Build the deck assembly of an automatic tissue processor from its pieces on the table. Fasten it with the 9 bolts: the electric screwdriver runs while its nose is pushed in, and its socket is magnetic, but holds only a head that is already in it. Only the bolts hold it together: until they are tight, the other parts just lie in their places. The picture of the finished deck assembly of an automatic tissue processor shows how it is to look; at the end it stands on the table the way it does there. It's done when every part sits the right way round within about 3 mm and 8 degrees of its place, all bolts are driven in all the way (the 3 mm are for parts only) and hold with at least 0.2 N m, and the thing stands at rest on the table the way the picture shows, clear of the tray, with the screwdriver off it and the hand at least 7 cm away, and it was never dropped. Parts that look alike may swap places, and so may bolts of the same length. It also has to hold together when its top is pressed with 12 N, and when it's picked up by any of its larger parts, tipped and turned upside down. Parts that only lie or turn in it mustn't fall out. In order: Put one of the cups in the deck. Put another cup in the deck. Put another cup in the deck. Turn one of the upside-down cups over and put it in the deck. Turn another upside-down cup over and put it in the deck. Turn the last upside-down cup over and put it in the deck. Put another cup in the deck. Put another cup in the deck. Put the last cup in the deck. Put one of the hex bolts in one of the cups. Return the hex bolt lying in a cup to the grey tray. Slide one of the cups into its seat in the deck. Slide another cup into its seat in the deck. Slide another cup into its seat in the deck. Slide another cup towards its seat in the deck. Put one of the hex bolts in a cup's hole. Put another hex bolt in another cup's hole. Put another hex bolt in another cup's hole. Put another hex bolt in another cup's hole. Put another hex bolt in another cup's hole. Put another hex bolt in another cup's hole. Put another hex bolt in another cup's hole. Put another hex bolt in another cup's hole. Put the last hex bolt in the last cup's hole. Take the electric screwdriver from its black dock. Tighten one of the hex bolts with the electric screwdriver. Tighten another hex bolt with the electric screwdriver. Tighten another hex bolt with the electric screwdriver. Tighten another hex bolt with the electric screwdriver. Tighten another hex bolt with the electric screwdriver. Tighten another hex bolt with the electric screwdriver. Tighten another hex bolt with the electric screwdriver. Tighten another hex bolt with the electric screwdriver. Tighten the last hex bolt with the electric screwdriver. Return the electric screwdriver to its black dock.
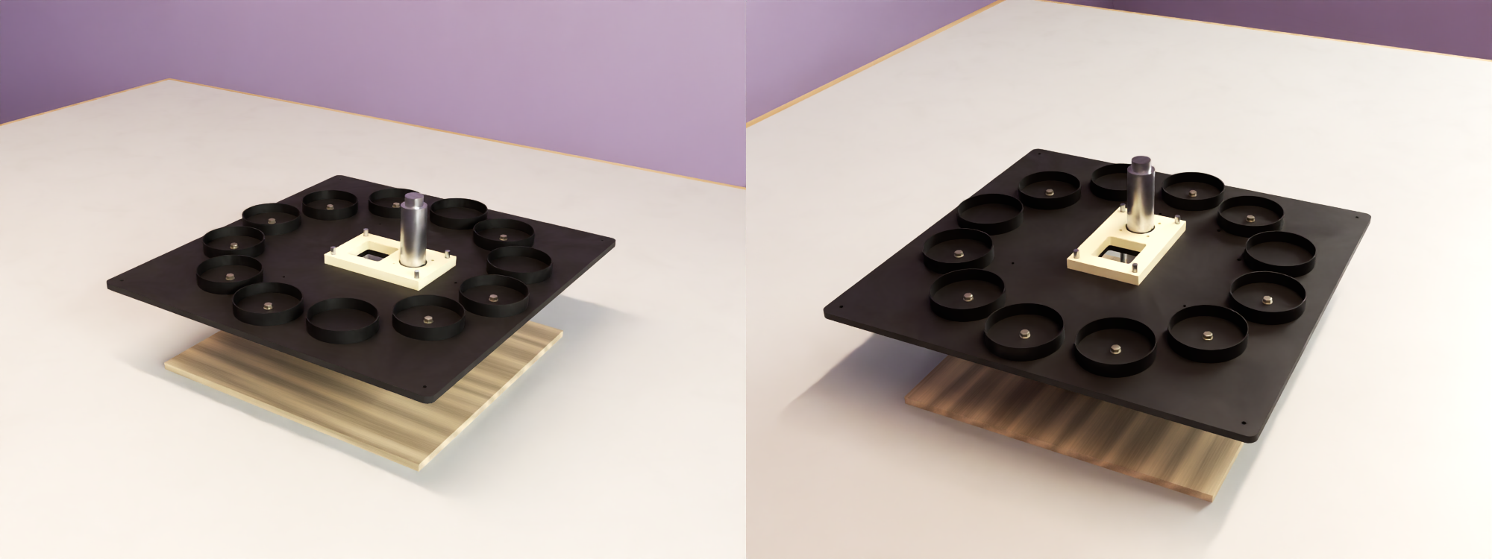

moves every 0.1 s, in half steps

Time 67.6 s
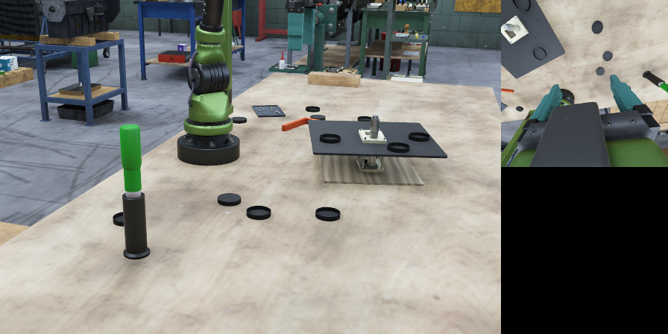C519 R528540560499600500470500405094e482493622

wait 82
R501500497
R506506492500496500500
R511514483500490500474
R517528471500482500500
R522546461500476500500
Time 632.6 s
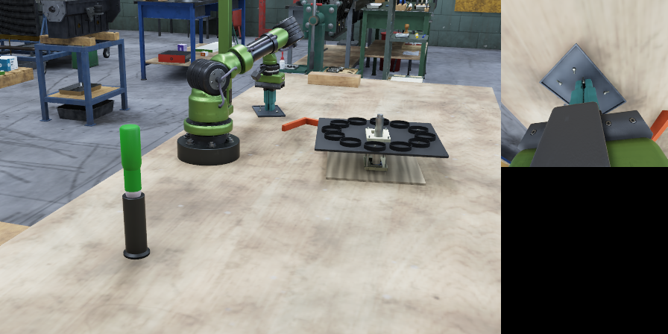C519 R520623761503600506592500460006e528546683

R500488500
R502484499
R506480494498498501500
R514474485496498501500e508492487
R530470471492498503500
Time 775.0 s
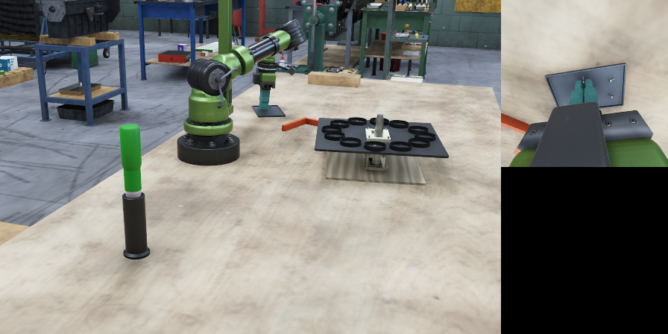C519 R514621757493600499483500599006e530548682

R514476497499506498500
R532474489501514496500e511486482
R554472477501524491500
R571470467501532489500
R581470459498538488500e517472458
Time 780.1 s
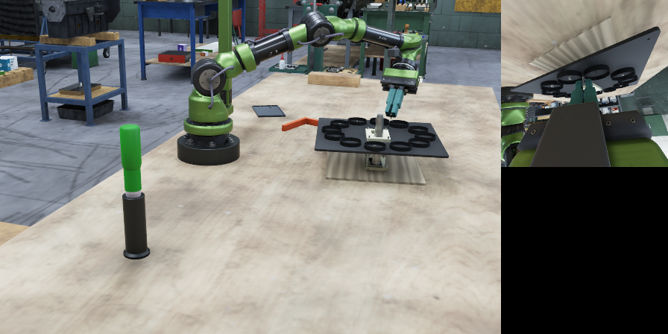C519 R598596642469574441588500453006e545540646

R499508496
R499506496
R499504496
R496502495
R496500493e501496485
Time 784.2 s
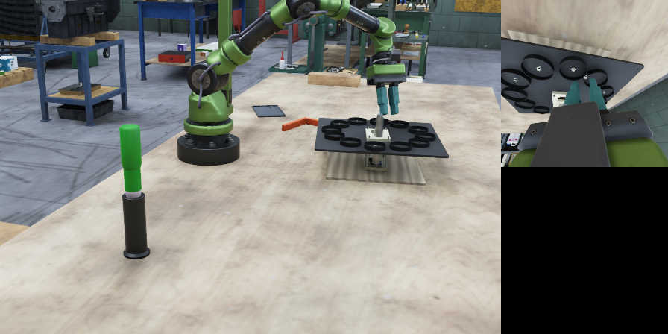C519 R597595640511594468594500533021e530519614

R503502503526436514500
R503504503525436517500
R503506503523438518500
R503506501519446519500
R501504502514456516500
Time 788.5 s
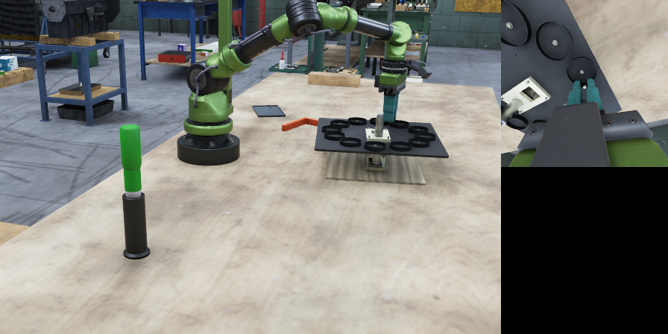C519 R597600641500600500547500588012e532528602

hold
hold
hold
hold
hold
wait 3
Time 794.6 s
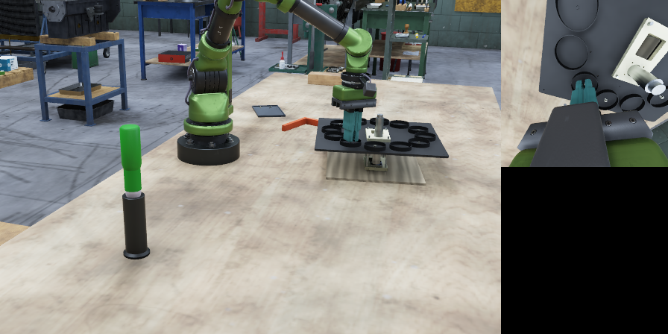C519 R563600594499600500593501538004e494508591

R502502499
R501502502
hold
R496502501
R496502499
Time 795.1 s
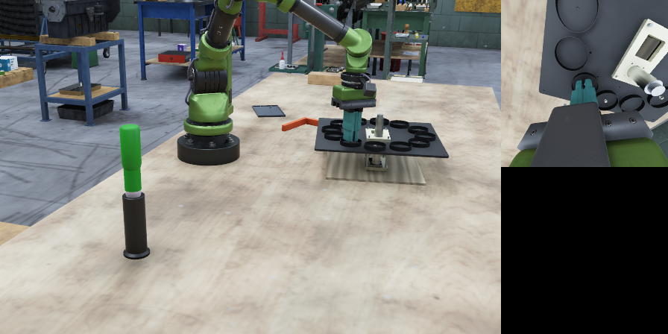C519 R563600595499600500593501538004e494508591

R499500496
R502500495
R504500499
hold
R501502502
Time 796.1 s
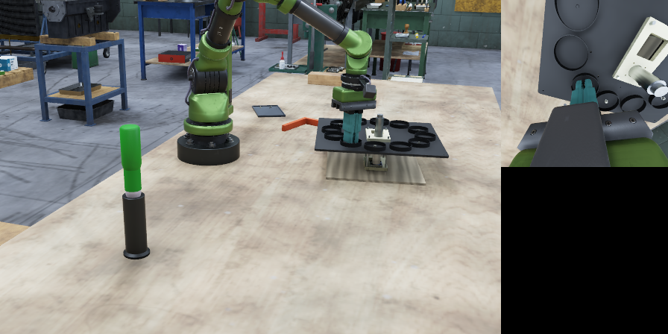C519 R563601594499600500592501538004e495508590

R502502499
hold
R501502502
hold
R498502501
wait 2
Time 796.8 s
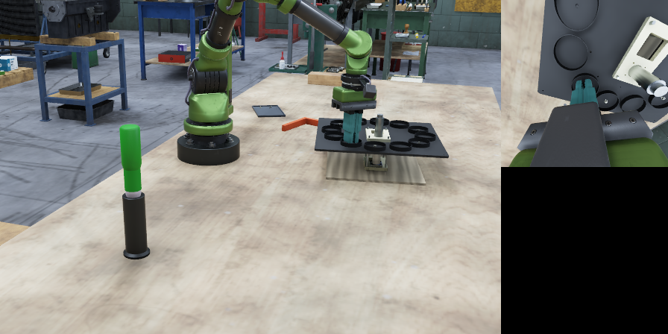C519 R563601594499600500593501538004e495508590

hold
hold
hold
hold
hold
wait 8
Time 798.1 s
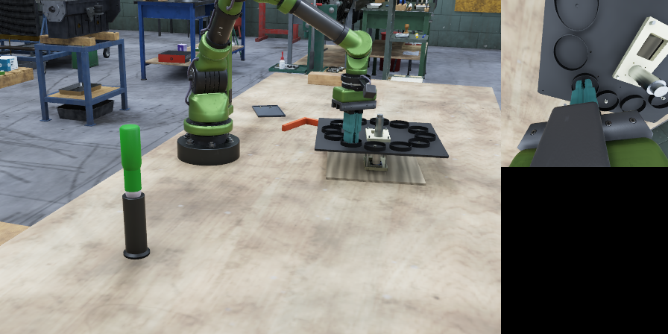C519 R563601594499600500593501538004e495508590

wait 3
R499500503
R497500503
R498500505
hold
hold
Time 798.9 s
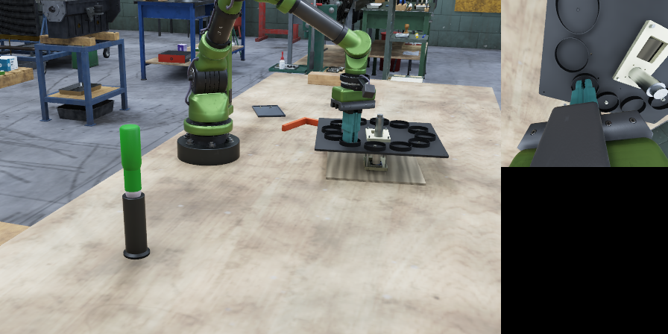C519 R563601595499600500593501538004e494508591

hold
R499500498
hold
R502500499
hold
R503500501
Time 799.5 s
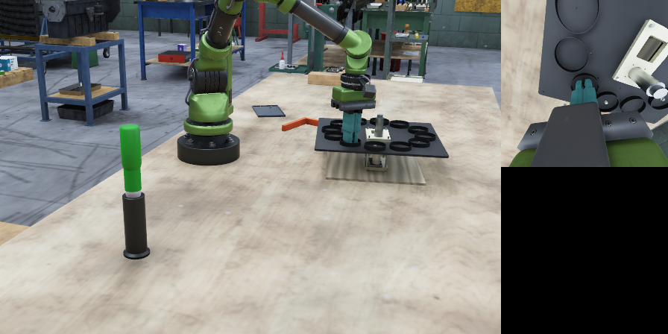C519 R563601595499600500593501538004e495508591

R501500502
R498500501
hold
hold
hold
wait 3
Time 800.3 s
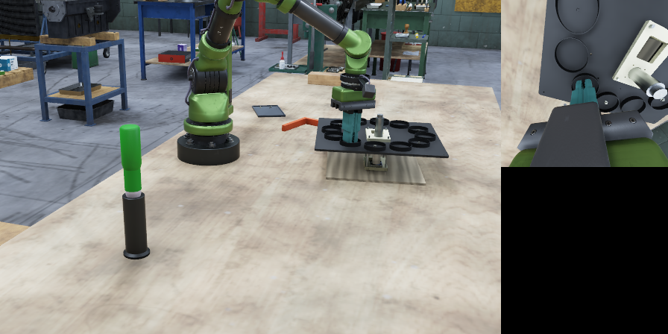C519 R563601595499600500593501538004e495508591

hold
hold
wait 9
R499500498
R501498497
R501498497
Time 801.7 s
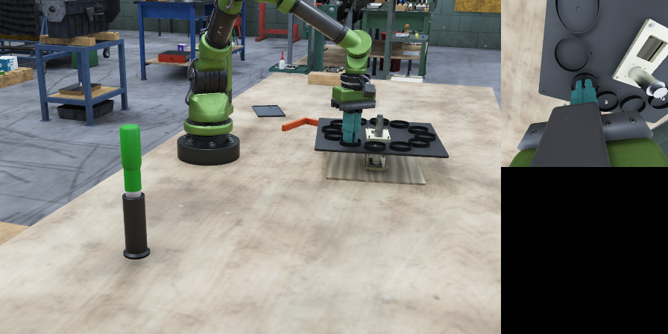C519 R563601595499600500593501538004e494508591

R501500497
R501502496
hold
R500500500
R501500502
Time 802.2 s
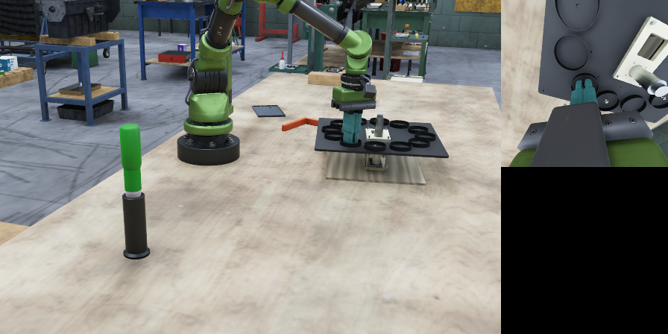C519 R563601594499600500593501538004e495508590

R499500503
hold
R497502499
hold
R500502500
R502502499
hold
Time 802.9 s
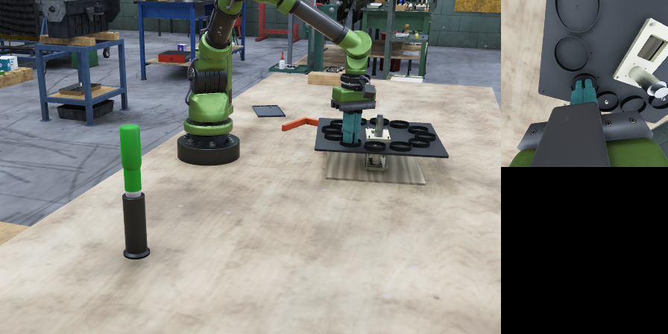C519 R563601595499600500593501538004e495508590

hold
hold
hold
hold
hold
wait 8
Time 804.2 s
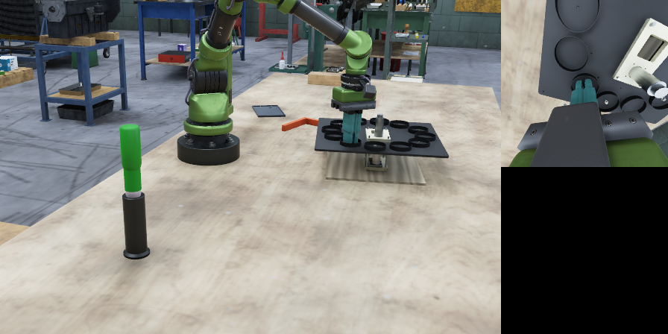C519 R563601595499600500593501538004e495508590

hold
hold
hold
R501502497499510498500
R502502499499532498500
R502502499500558500500
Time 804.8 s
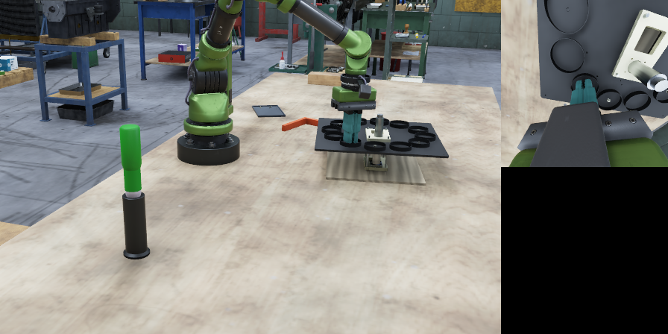C519 R563601595499600500598500522004e495508591

R502502499500584500500
R502502499500600500500
R502502499498604501500e509490520
R502502499498606501500
R502502499500606500500
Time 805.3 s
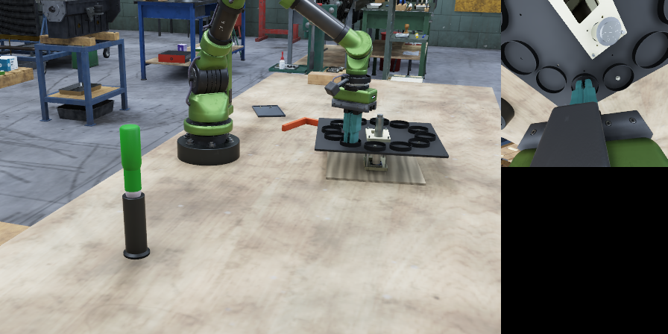C519 R563601595499600500575501434004e497505597

R502502499500604500500
R502502499500604500500
R502502499500606500500
R502502499500606500500e505494515
R500502500500606500500
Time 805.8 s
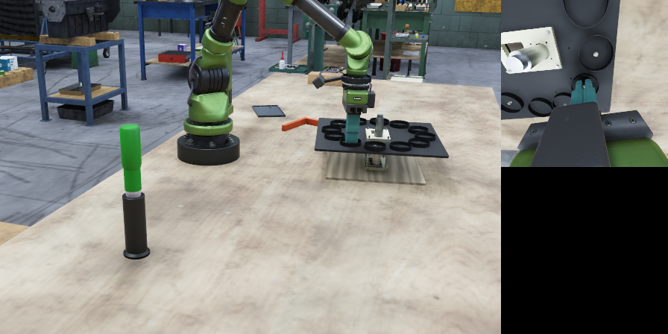C519 R564601594499600500484500401004e499502603

R500502500500606500500
R500502500500604500500
R500502500500604500500
R500502500500604500500
R500502500500604500500
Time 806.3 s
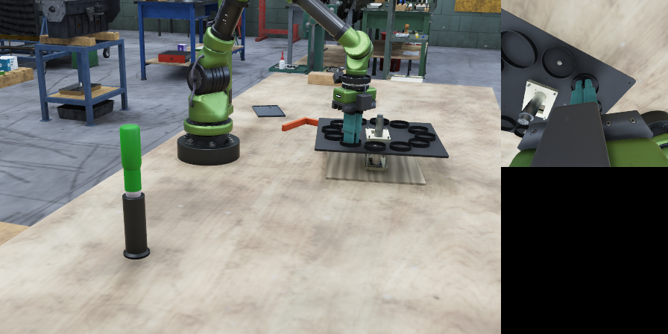C519 R564601594499600500408500460004e501501609

R498502501502604499500e502496512
R498502501499606498500
R498502501500606500500
R499502503500604500500
R499502503500604500500
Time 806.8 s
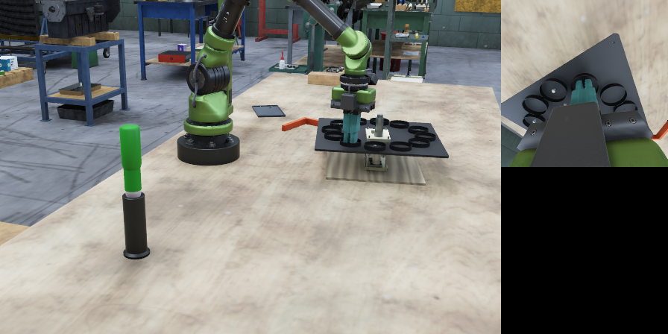C519 R563601594500600500417501555004e502500613

R499500503500604500500
R499500503502594499500
R500498500502574499500e501500502
R500496500500548500500
R500496500500522500500
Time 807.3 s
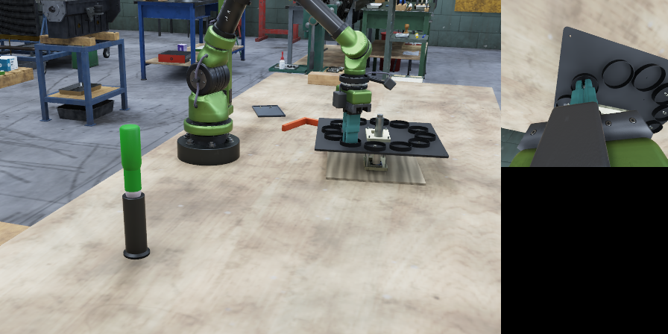C519 R563601594500600500471500596004e502500616

hold
hold
hold
hold
hold
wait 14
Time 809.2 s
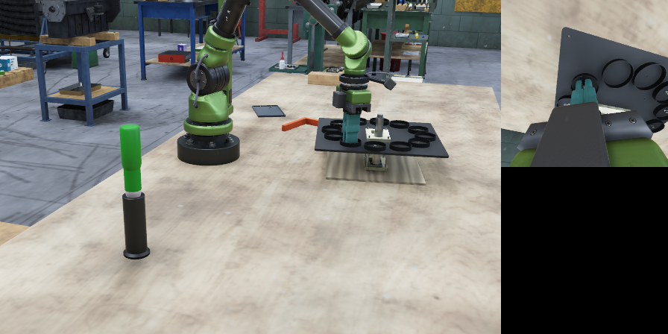C519 R563601594500600500471500596004e502500616

hold
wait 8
R500496500500500500514
R500496500500500500509
hold
hold
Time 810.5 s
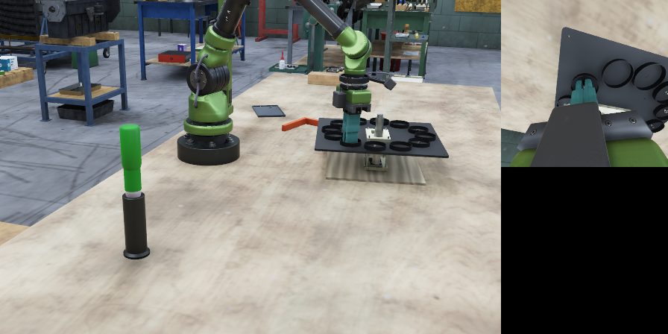C519 R563601594501600500471500596010e502500616

hold
hold
hold
R500498500
R500494500
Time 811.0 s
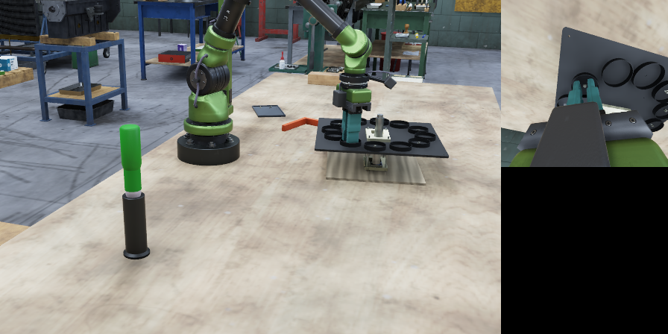C519 R563601594500600500471500596013e502499616

R500486500
R499480504
R499478511500492500500
R501480523500480500510
R500484544501460502500
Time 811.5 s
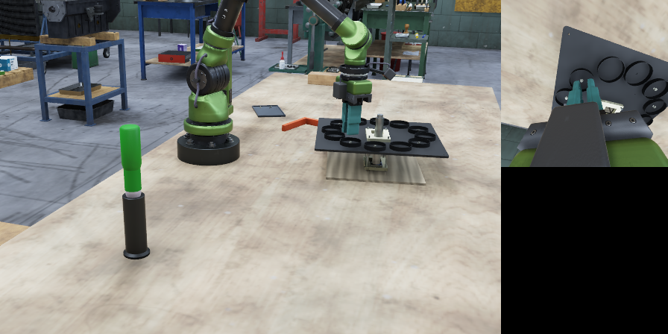C519 R563596597501600500464500593013e499498618

R497490566499444503500
R498498585498430501500
R498502598500420500500
R497504602501418502500
R495504601498420501500
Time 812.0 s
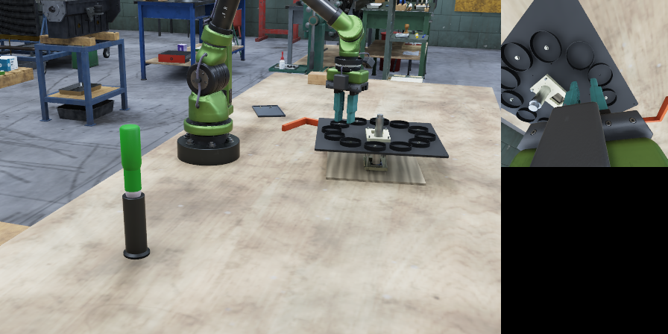C519 R563595618500600499418500557023e497496624

R493504602500420500500
R491506603500420500500
R488508601500422500500
R484508603500424500500
R484506603500424500500
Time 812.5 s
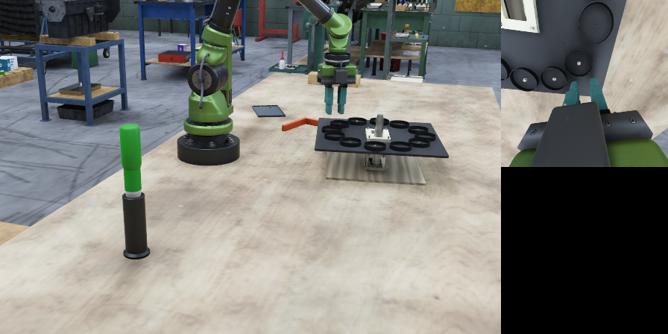C519 R560597649501600498403500477023e498496629

R484508603498424501500e524508509
R482508601500426500500
R479508598500428500500
R476506597499426498500
R472506598501426497500
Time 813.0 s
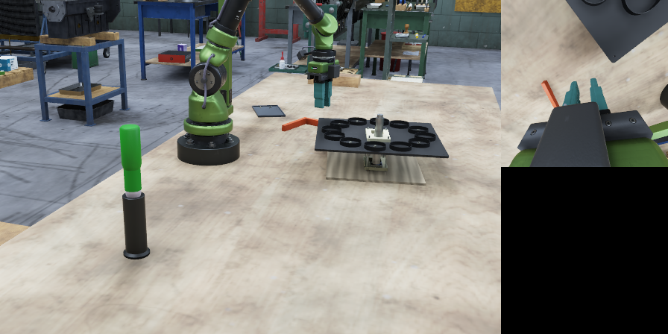C519 R554599677503600498443500418023e505499633

R472510596502428499500
R474514596500428500500
R469516595499428498500e546528531
R467516594501428497500
R465514595502428499500
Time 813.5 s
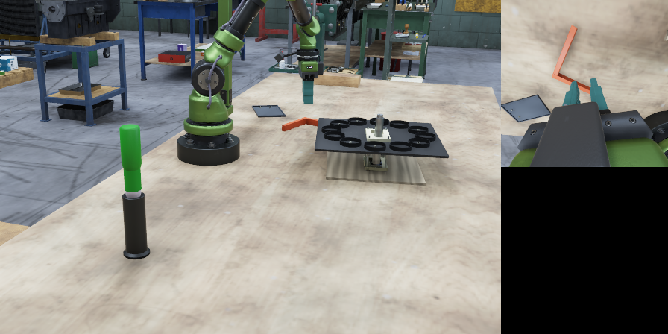C519 R546602703504600500509500400023e516505642

R462514593502428499500
R460516592502430499500
R460516592502430499500
R457516591501428497500
R454516588501428497500
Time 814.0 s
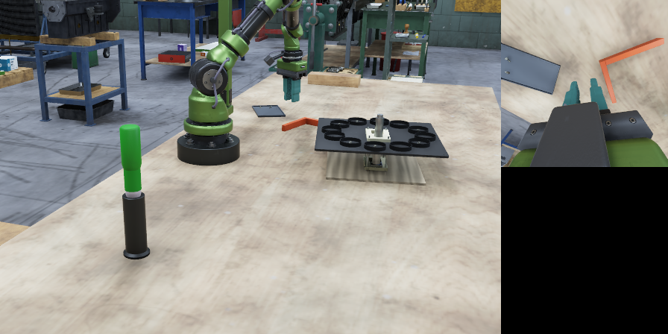C519 R535607729504600503571500429023e523515657

R452516588502428499500
R450518589502428499500
R450520587502428499500e502554567
R448522583502430499500
R451524578503432501500
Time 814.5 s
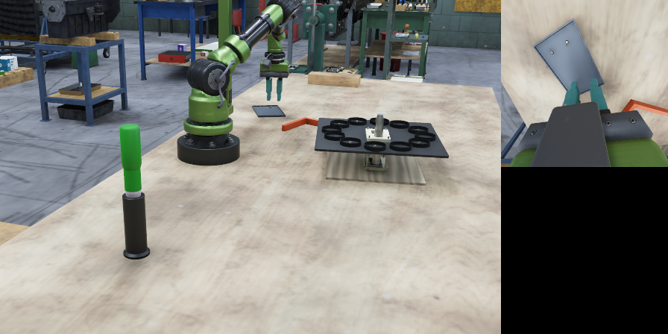C519 R523611751501600505599500484023e523529676

R454526571503436501500e492562558
R464526557502450499500e500562544
R475526538502466499500
R488520521502482499500e501532516
R494514508
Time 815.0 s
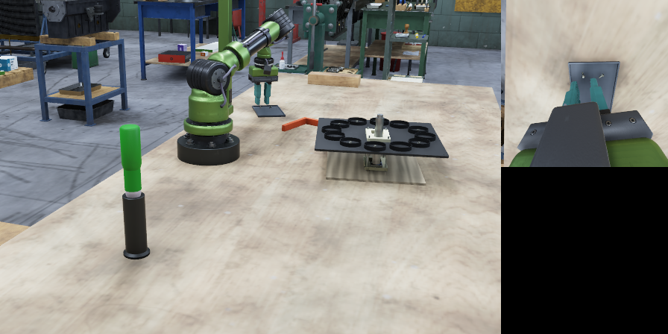C519 R512619766498600506595500532023e522543688

R501508502
hold
hold
hold
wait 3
R500500500500498500500
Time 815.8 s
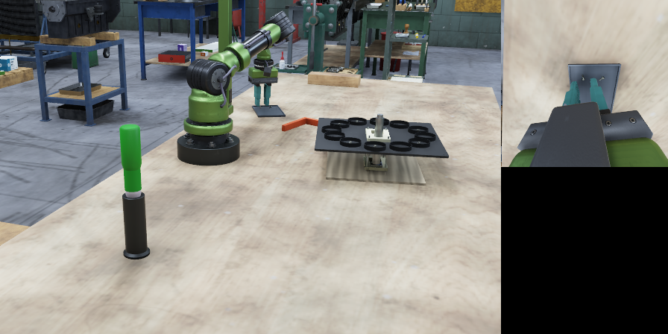C519 R512620767498600506595500532023e522544688

hold
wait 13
R500500500500500500491
R500504500e506508498
R498508501500502500500
R500510500e508514499
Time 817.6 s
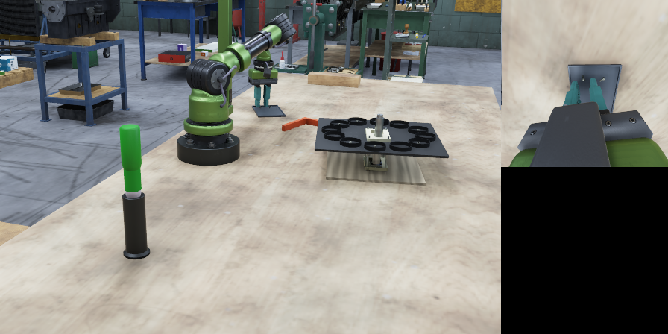C519 R512621767498600506595500532022e523545688

R500510500
R499508498
R499506498
R502504499
hold
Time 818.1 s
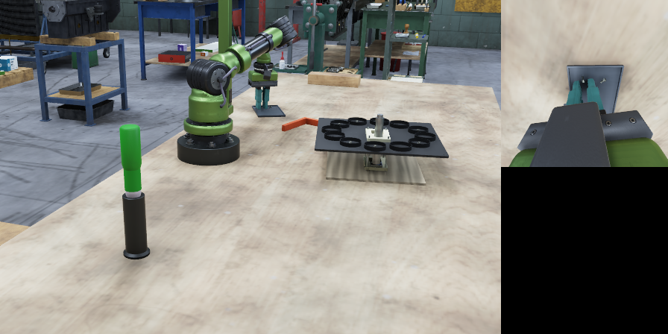C519 R512623766498600506595500531014e524547688

hold
R500500500500500500485
hold
hold
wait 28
R500496500
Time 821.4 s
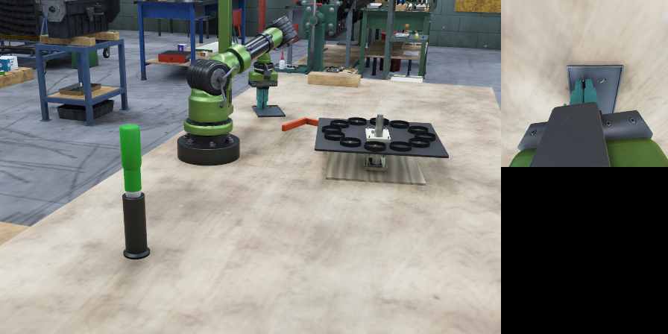C519 R512623766498600506595500531006e524547688

R500490500
R499486498
R506480494
R514476487497502499500
R530472471493506498500e512484481
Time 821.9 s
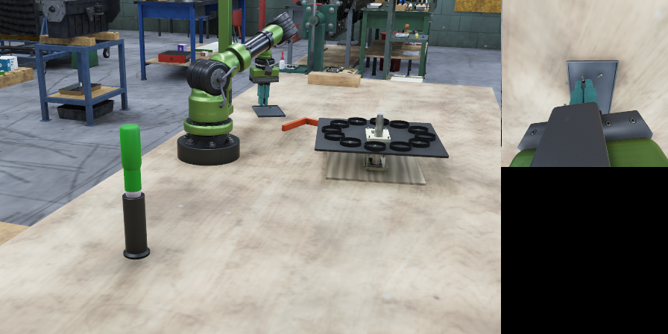C519 R514618765498600506595500531006e524544686

R546472457490510497500
R557472444489514498500
R566470433484514497500
R570470425484514497500
R569472423484516497500
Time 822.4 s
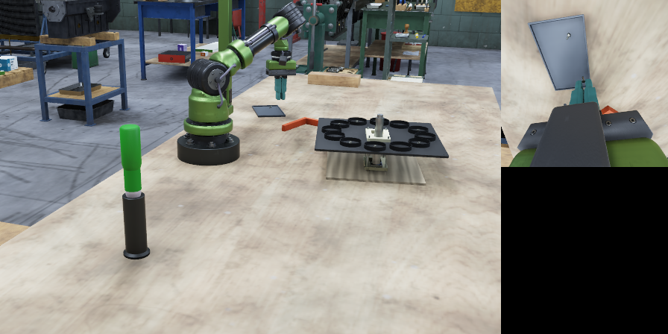C519 R530610749501600494598500519006e529536676

R568476422484516497500e517478458
R566480420482516498500
R564480423483516500500
R564480423485516499500
R565480418485516499500
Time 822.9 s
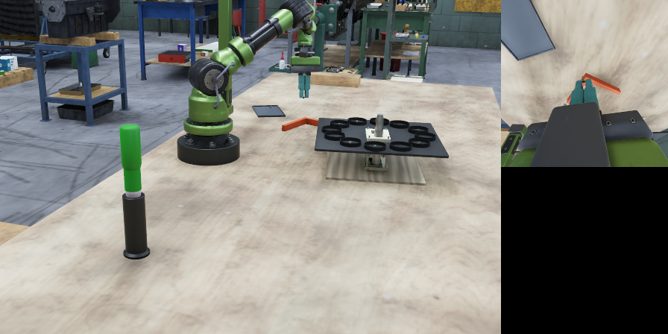C519 R546604729501598481600500505006e532529664

R563482417483514500500
R562482415484514501500e508492468
R564482415484516501500
R562484415484516501500
R560482416484516501500
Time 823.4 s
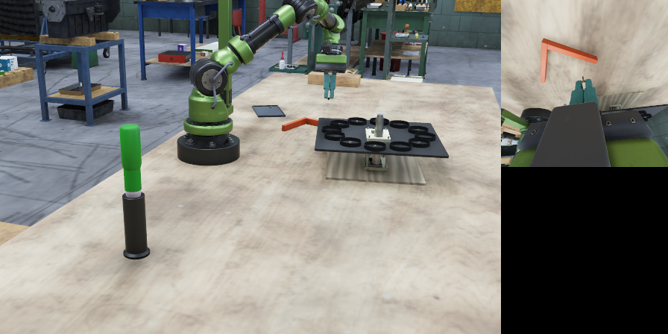C519 R565599703495594465599501489006e534526656

R559482414484516501500
R558486410484516501500
R557488407484516501500e512508479
R555490407484516503500
R551492408485516505500
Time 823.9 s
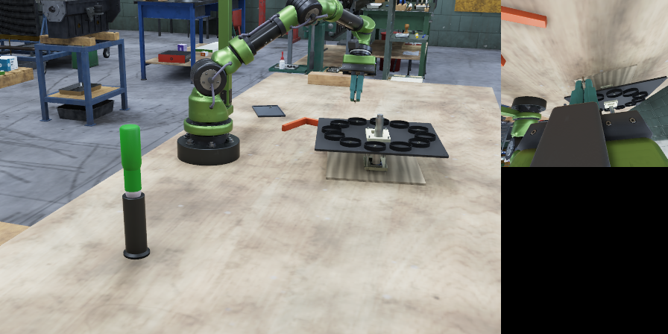C519 R580595681488588454597500474006e536527650

R547490410483514506500
R546492406482514504500
R543494405485516505500
R540498408485516505500
R535504418487514505500
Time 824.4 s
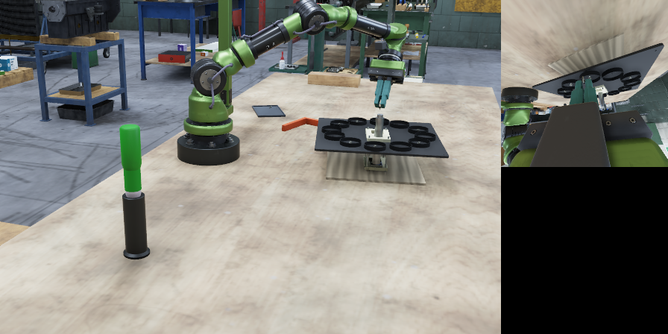C519 R594593652474579444591500459006e541533649

R527506438489510504500
R517506456492506503500
R509508478496504501500
R505508490
R502508499
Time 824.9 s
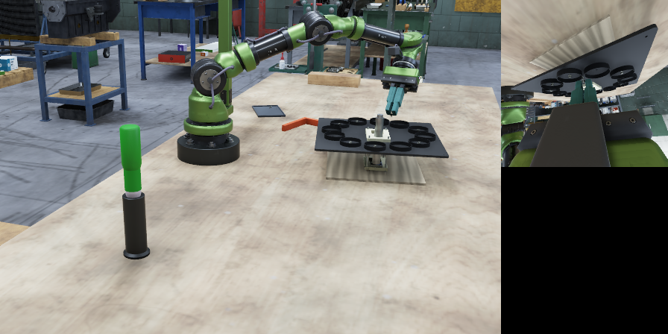C519 R598595642469575441588500453006e544540648

R500506500
hold
hold
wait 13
R500502500
R498506501
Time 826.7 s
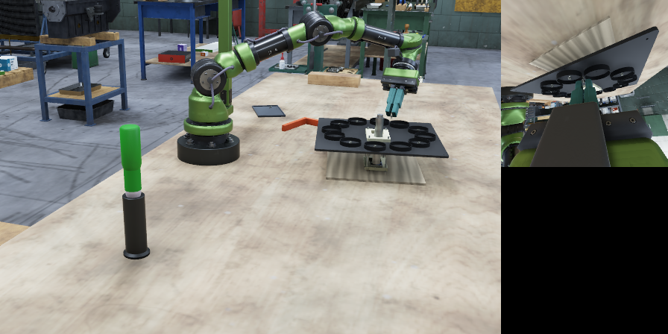C519 R598596642469575441588500453006e544540648

R497508499500502500500
R499506496
R498506494
R498504494
R497502492
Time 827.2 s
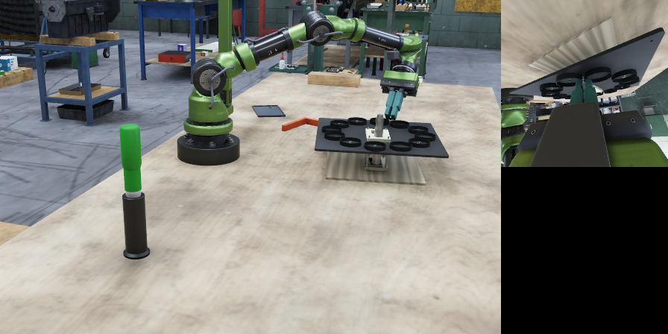C519 R597597641468575441588500452006e544540647

R496500493
R496500493
R496500495
R496500495
Re501500491
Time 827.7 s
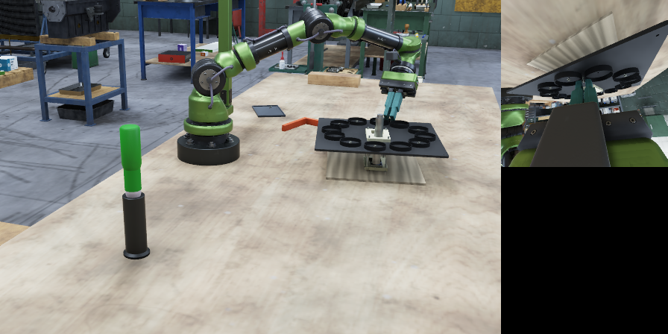C519 R596598639468575441588500452006e544538645

R499500498
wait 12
R500500500500500500514
R500500500500500500509
hold
hold
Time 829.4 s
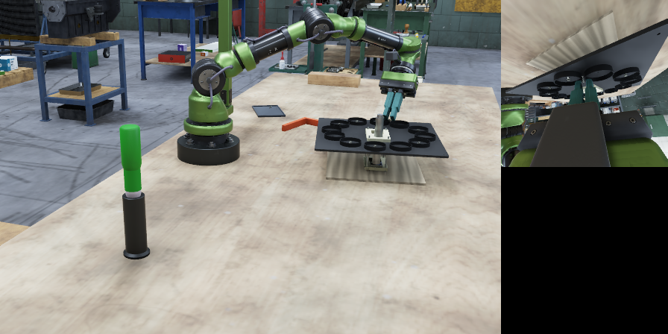C519 R596598639468575441588500452015e544538644

hold
hold
R500498500
R500496500
R500494500
